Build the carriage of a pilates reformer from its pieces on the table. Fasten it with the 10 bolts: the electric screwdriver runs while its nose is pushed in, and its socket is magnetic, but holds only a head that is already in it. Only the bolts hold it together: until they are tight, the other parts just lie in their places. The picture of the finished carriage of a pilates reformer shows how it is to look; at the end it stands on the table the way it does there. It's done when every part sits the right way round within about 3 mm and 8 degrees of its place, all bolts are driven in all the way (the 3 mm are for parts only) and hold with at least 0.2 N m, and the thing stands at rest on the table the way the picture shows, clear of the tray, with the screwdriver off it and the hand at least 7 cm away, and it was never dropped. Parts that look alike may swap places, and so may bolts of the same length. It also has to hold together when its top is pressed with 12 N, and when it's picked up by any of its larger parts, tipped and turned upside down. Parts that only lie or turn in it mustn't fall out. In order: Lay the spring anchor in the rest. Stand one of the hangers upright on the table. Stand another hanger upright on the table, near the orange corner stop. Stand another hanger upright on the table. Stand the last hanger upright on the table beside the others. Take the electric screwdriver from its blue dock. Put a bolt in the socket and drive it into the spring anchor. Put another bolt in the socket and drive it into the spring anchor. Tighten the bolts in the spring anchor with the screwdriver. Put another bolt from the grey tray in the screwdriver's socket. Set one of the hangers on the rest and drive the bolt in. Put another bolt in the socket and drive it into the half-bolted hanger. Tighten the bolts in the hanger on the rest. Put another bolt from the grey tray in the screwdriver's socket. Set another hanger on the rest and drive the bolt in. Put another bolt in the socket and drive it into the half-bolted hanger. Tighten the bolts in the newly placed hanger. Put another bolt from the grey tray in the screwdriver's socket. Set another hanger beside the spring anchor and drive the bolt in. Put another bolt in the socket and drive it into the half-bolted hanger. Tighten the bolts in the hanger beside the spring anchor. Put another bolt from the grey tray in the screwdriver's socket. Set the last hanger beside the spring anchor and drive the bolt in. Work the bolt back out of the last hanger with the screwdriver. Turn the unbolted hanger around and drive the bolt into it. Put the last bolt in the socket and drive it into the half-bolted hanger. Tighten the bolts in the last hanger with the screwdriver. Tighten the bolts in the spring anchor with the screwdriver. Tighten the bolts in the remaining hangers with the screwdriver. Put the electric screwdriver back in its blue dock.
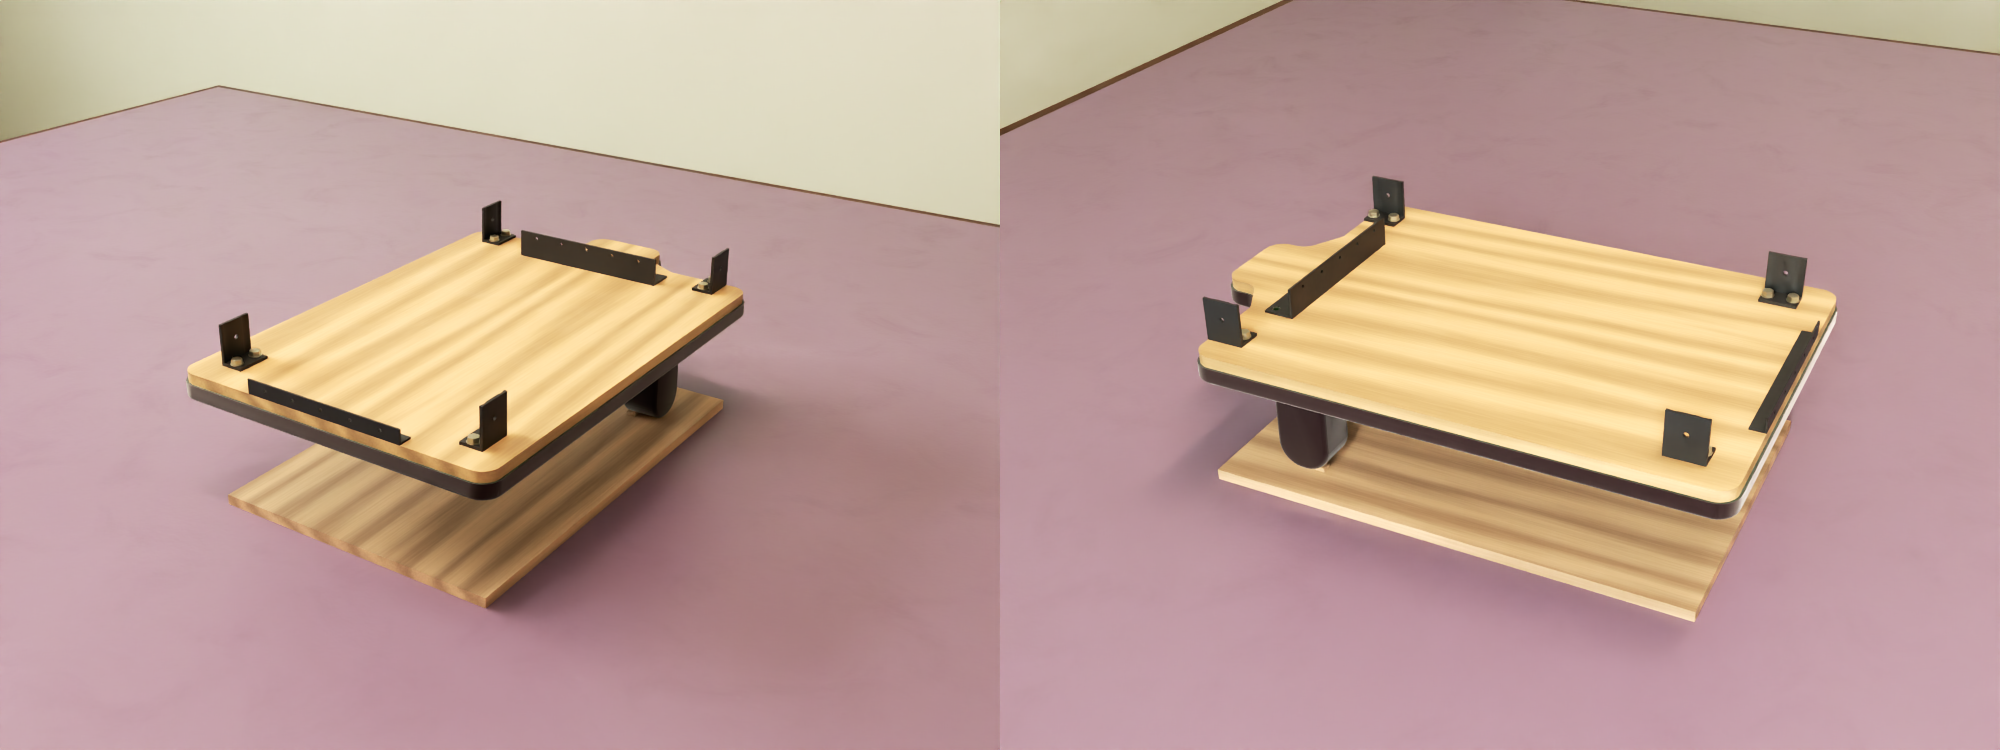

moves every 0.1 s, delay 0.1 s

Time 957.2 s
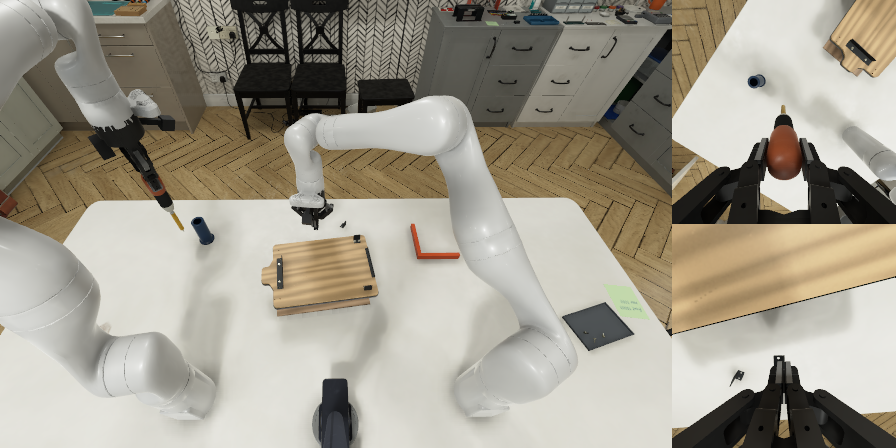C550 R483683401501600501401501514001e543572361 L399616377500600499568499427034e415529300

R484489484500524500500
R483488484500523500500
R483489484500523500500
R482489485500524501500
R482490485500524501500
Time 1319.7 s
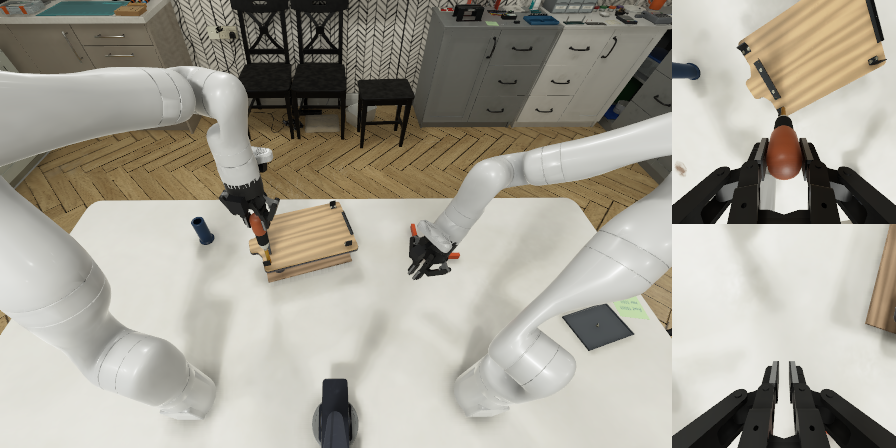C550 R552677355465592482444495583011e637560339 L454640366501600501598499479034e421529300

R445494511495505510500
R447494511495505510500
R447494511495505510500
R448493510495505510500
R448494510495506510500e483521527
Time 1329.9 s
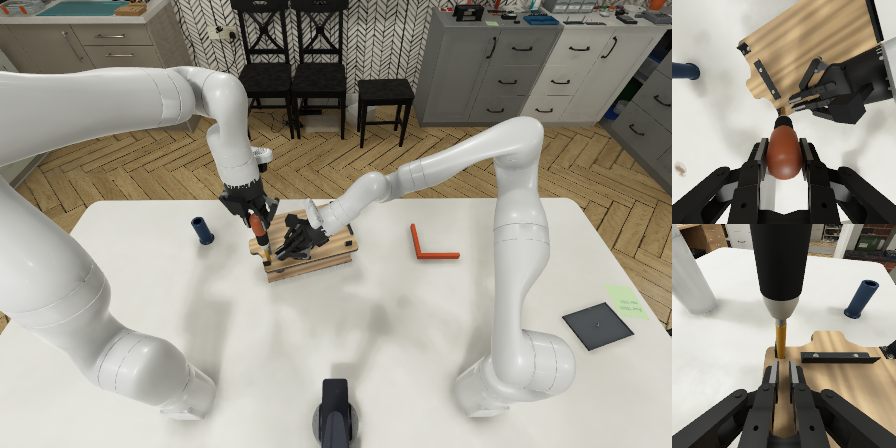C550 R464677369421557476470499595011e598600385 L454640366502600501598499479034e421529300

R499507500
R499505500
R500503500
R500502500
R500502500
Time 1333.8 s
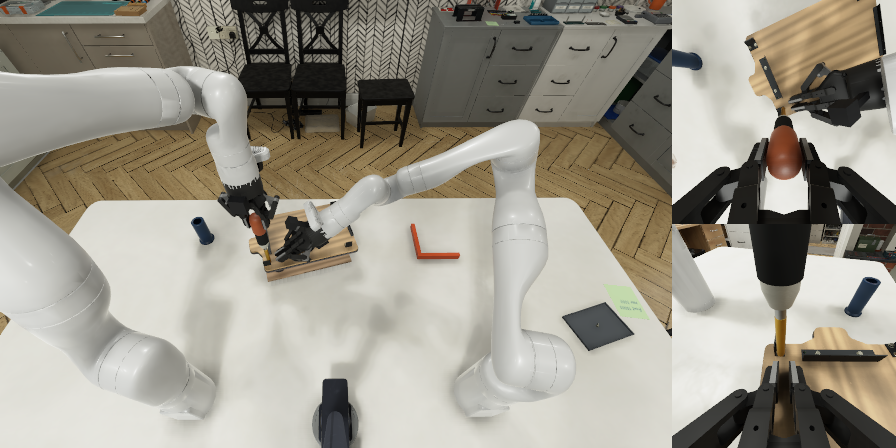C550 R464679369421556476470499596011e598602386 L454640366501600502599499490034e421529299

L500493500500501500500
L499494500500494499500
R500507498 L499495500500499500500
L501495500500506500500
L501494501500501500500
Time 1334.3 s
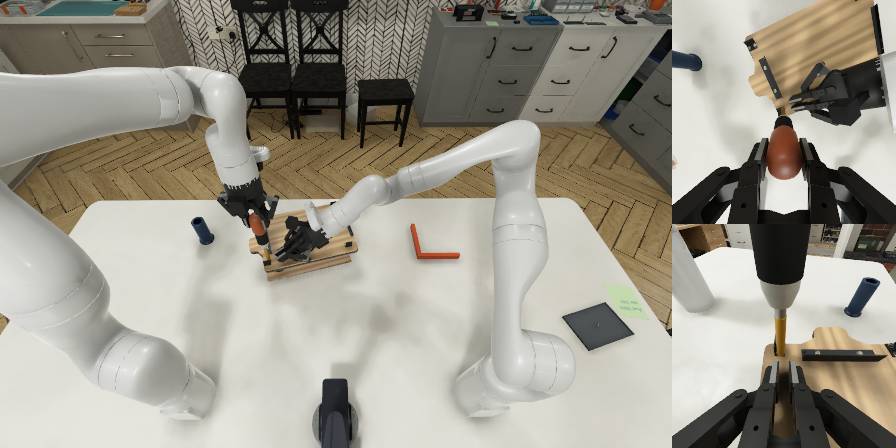C550 R464679369421556476470499596011e598602386 L454640366502600502599499487034e421529299

L500494501500493500500
L500495500500496500500
L500495500501502500500
L500495500500503500500
hold
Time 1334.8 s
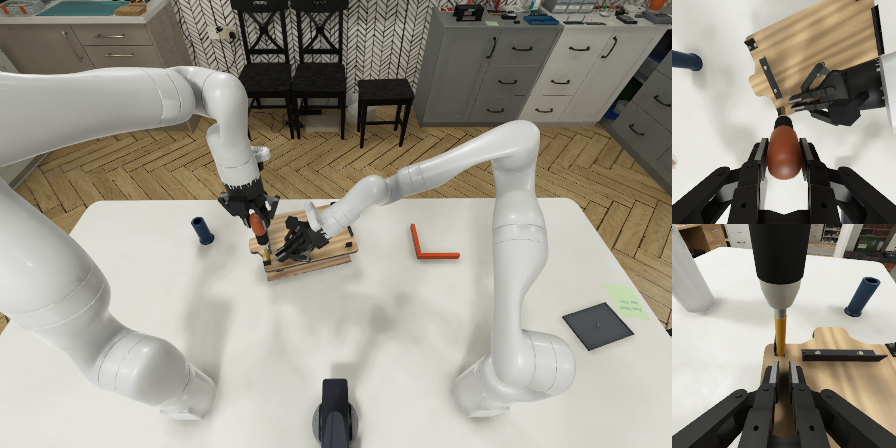C550 R464679369421556476471499596011e598602386 L454640366501600502599499488034e421529299

hold
hold
hold
hold
hold
hold
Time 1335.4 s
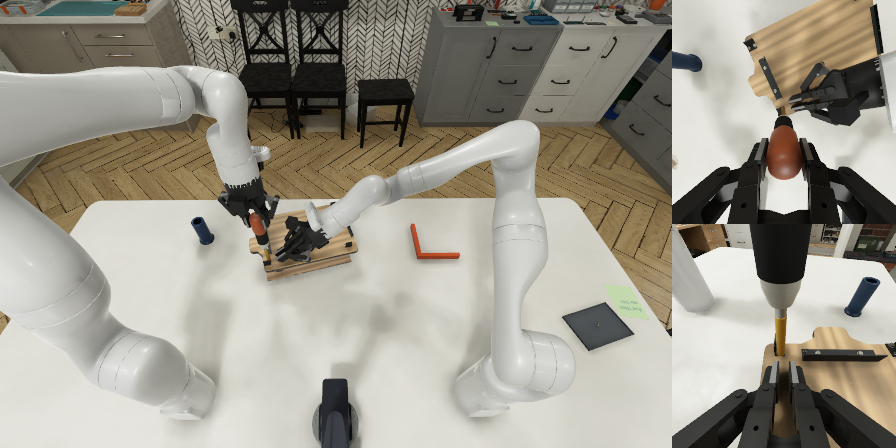C550 R464679369421556476471499596011e598602386 L454640366501600501599499488034e421529300

hold
hold
hold
hold
hold
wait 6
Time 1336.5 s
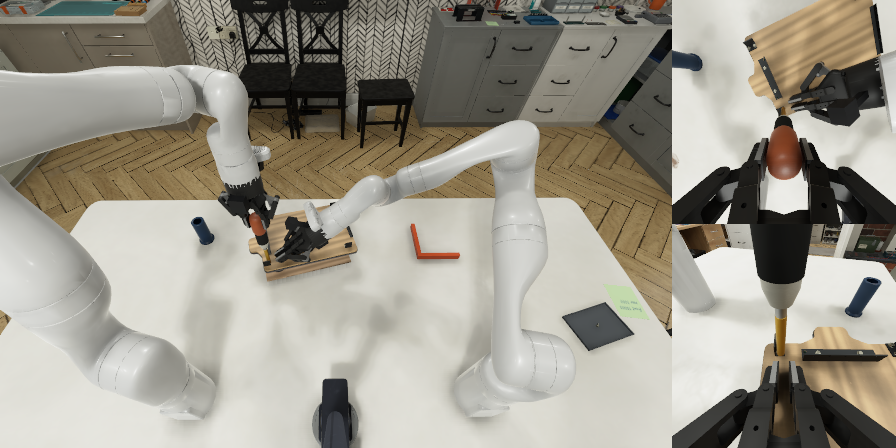C550 R463679369421556476470499596011e598602386 L454640366501600501599499488034e421529300

R502505499
R502504499 L500497501
R502503500 L500498501
L500499500
R501502500
R501501500 L500499500
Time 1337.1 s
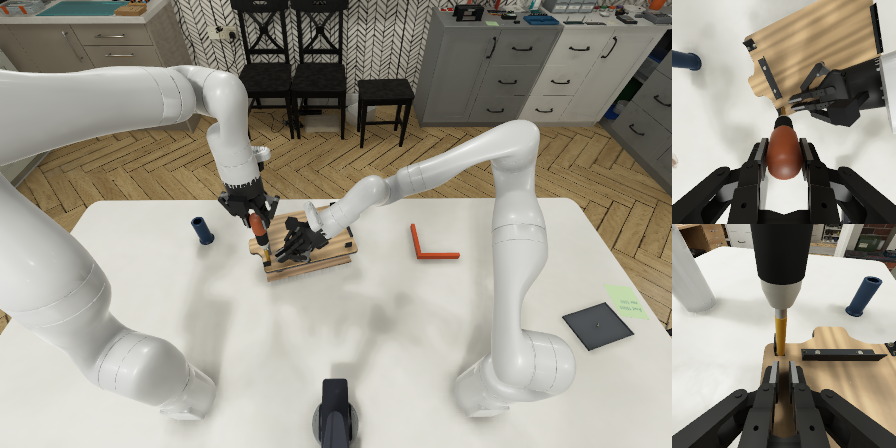C550 R464679369421556476470499595011e598602386 L454640366501600500599499488034e421529300

hold
hold
hold
hold
hold
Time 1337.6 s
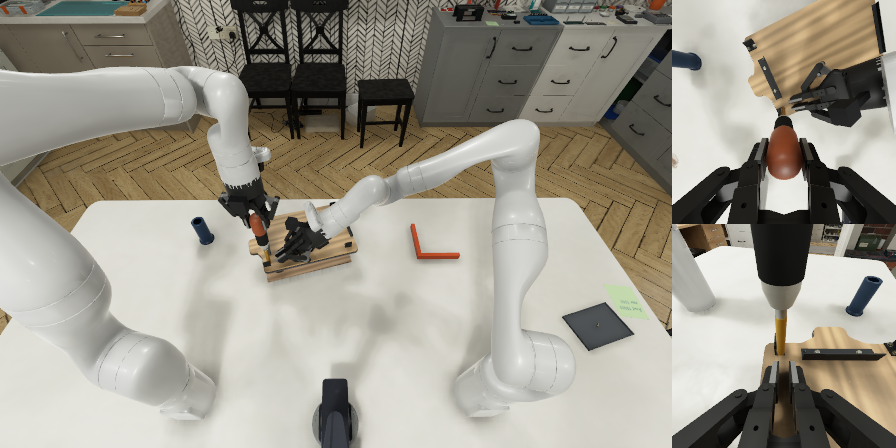C550 R464679369421557476470500595011e598602386 L454640366501600500599499488034e421529300

hold
hold
hold
hold
hold
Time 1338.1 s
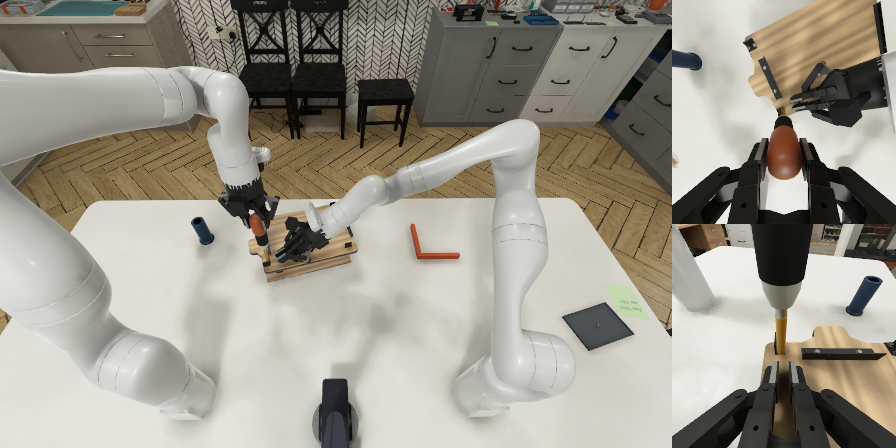C550 R464679369421557476470500595011e598602386 L454640366501600500599499488034e421529300

hold
hold
hold
hold
hold
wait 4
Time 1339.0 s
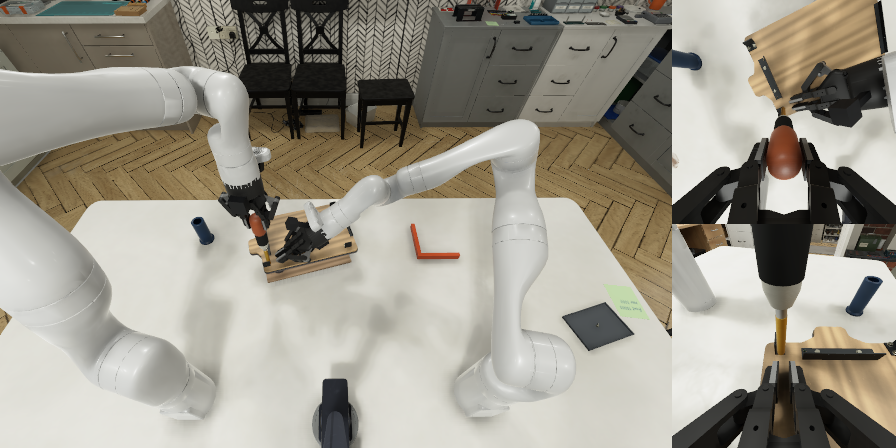C550 R464679369421557476470500595011e598602386 L454641366501600500599499488034e421529300

hold
hold
hold
hold
hold
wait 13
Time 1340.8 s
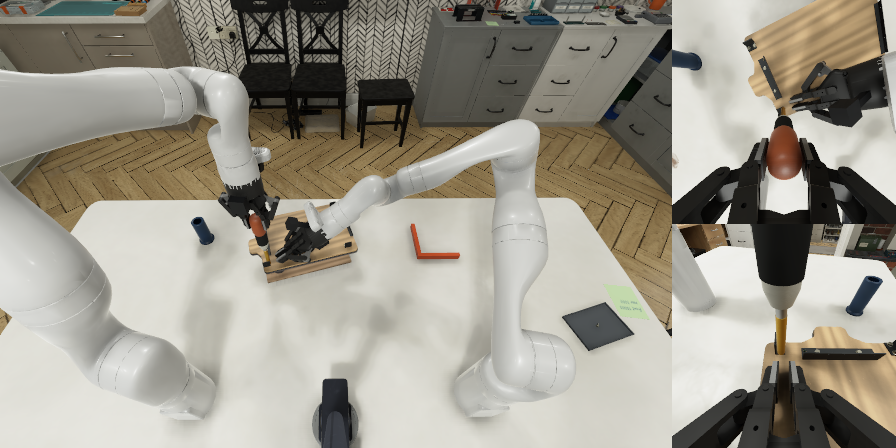C550 R464679369421557476470500595011e598602386 L454641366501600501599499488034e421529300

hold
hold
hold
hold
hold
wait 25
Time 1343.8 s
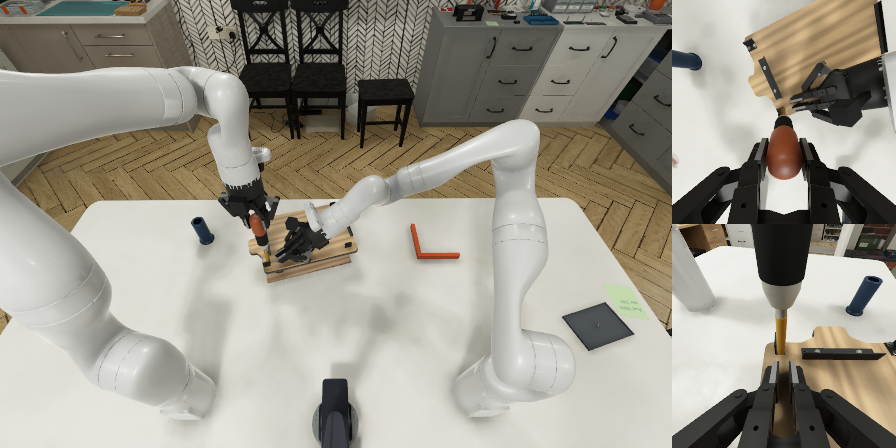C550 R464679369421557476470500595011e598602386 L454641366501600501599499488034e421529300

hold
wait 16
L500497500501501499500
R500501500 L500497500501502499500
L500495500501503499500
R500503500 L500494500501498499500
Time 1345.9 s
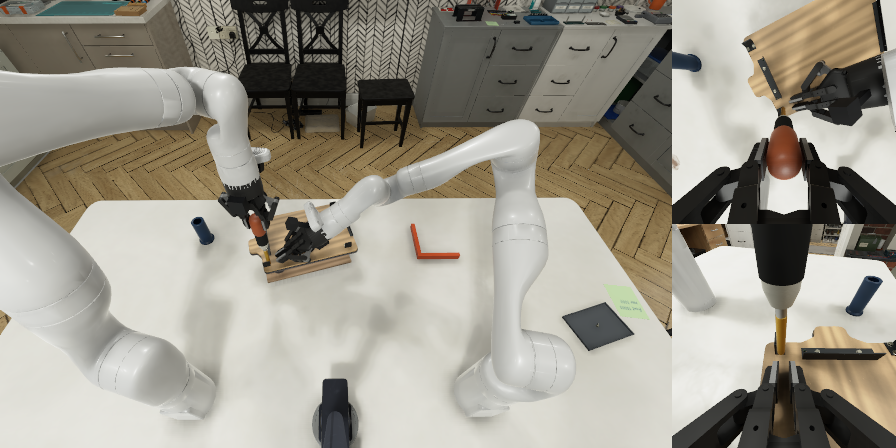C550 R464679369421557476470500595011e598602386 L454641366501600501599499486034e421529300

L499493500501493499500
R500505500 L499493500501499499500
L499493500501507499500
R500506499 L500493498502502499500
R500507499 L502492497502494500500
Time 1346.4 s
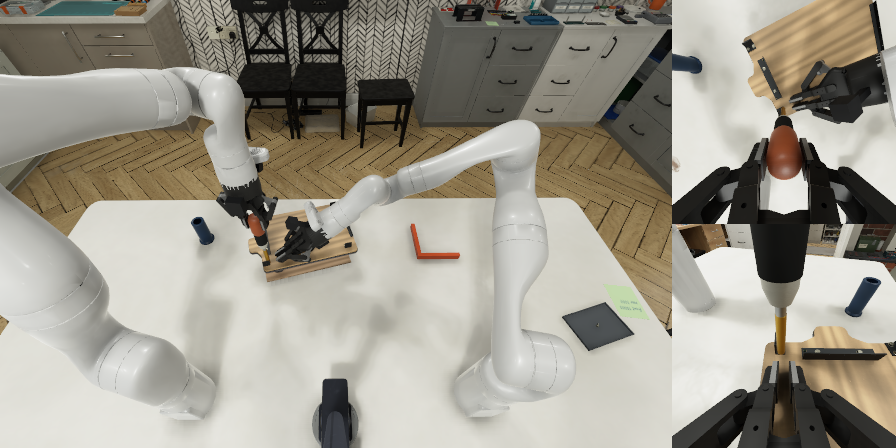C550 R464679369421556476470499596011e598602386 L453640365502600502599498485034e421529298

L505492500500499502500
R501508499 L506492504498506502500
L502492505497501500500
L497492504497494497500
R500509499 L495493501499498496500
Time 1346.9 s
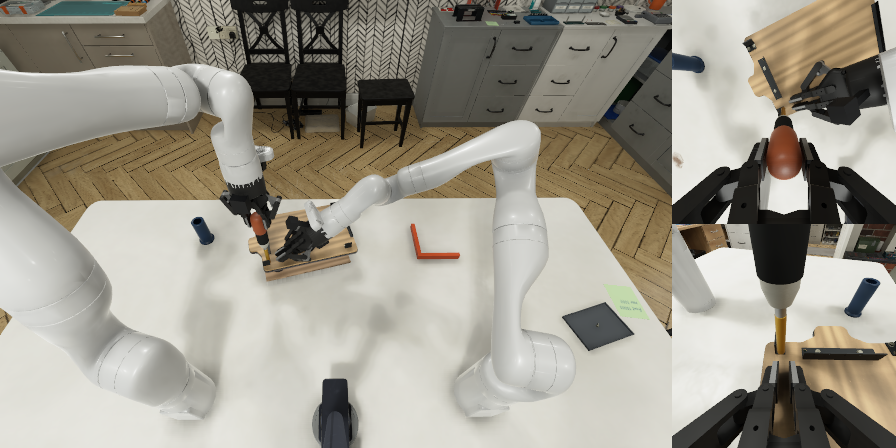C550 R464679369421556476470499596011e599602386 L455639366500600501599501488034e422529300

L496493497502506496500
L500493495503502499500
L503492497502494501500
L505492500500498502500
L505493503498506501500
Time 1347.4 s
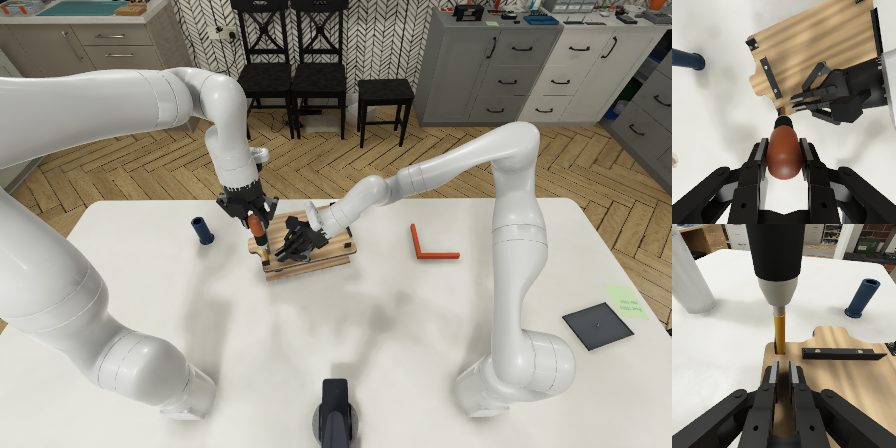C550 R463679369420555475470500596011e599603386 L454640365500600503600500490034e421529297

L502493505497502499500
L498493504498494497500
L496492502499498496500
L498493499502507497500
L501492497502505499500
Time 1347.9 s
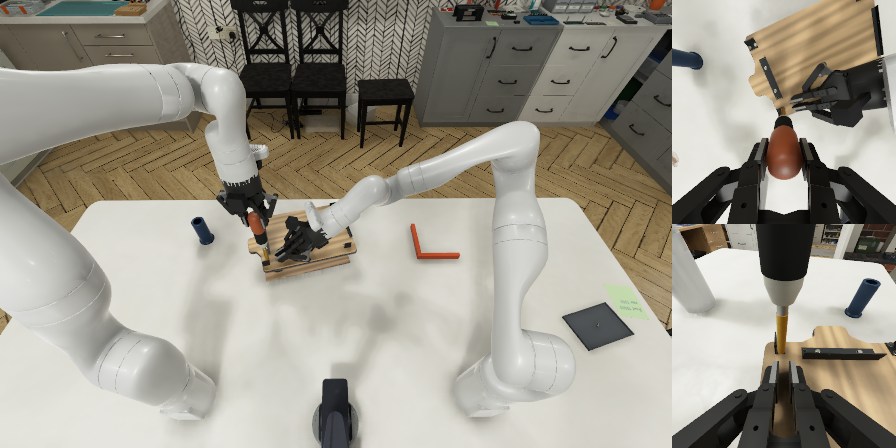C550 R463679369420556476470499595011e599603386 L453640366502600500599498487034e421530301

L503492500501498500500
L503492501500496500500
hold
hold
L501493500
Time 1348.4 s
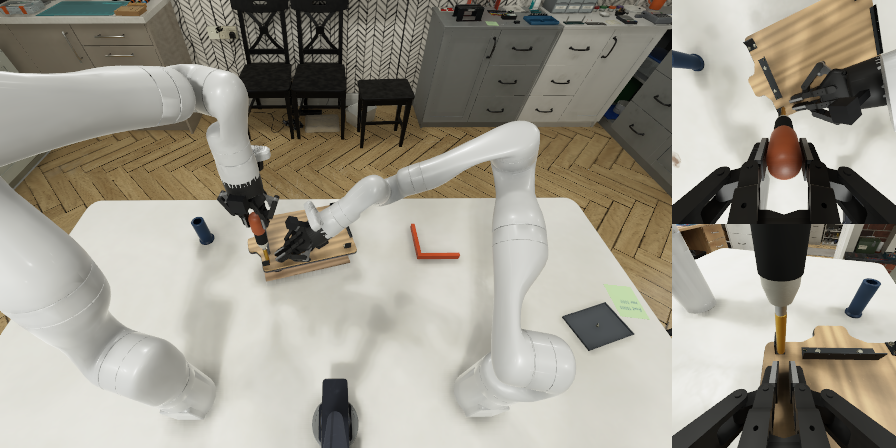C550 R463679369421556476470499595011e599603386 L454639365500600501599500488034e421529299

hold
hold
hold
L500493501501500498500
hold
L501493501
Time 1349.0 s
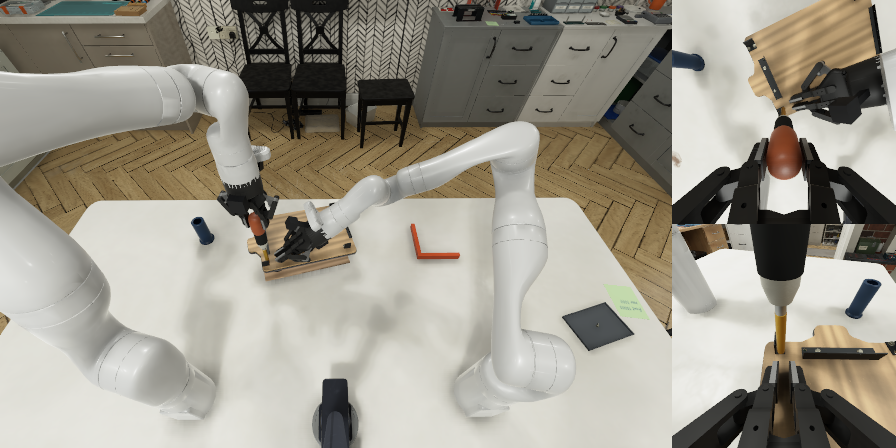C550 R463679369420555475470499595011e599603386 L454639365500600501599500487034e421529299

hold
hold
hold
hold
hold
